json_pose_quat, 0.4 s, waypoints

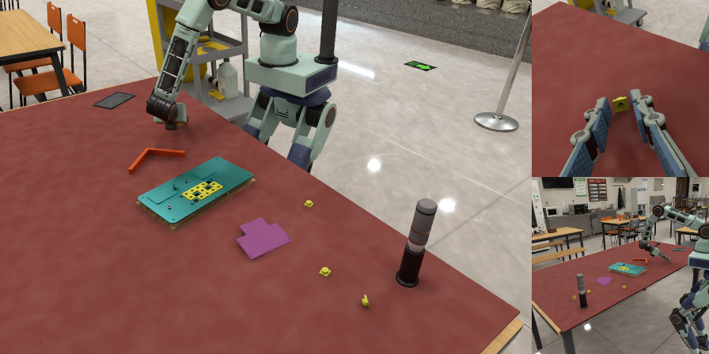R 367 -185 31, -61 -56 -55, -68 73 0, 29. Base. Camera 1172 901 671, -63 -53 -56, -64 77 -1
{"arm": {"position": [0.367, -0.185, 0.031], "rotation": [0.440, 0.321, -0.821, 0.172], "gripper": 0.029}, "base": [0.000, 0.000, 0.000]}

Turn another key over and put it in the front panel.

{"arm": {"position": [0.370, -0.182, 0.026], "rotation": [0.531, 0.301, -0.765, 0.206]}}
